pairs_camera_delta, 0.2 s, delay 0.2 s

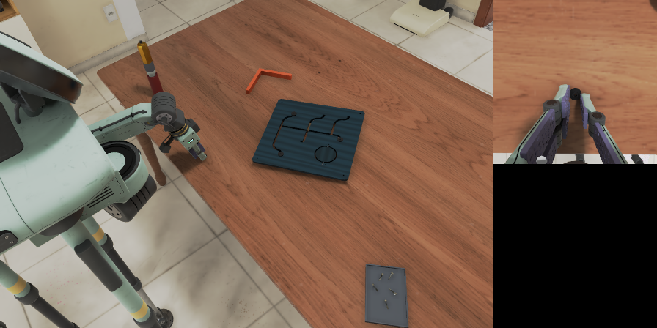R -150 -34 1357, 31 48 82, 59 57 -57, 14. Base. Camera 1014, -11 -64 -76

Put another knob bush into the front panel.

position x=+0 y=+1 z=+2 rotation rx=-0.2 ry=+0.0 rz=+0.1 grip=-14 | base forward=+0 left=+0 turn_left=+0.0
